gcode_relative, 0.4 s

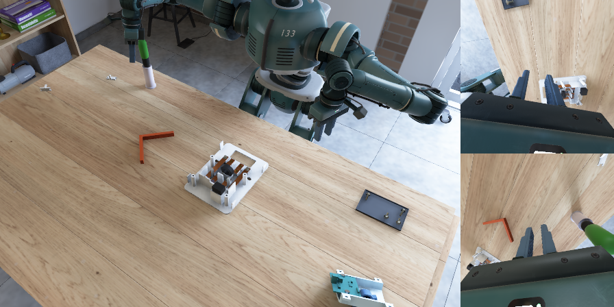R 332 -471 223, 24 1 -97, -69 -70 -18, 16. L 331 310 266, 0 0 -100, 94 -35 0, 31. Base. Camera 1104 520 1027, -55 -38 -75, -57 82 0

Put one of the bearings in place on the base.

T1 G91 G1 X-13.2 Y-83.5 Z-31.3 A1.1 B4.9 C-6.9 S16.3
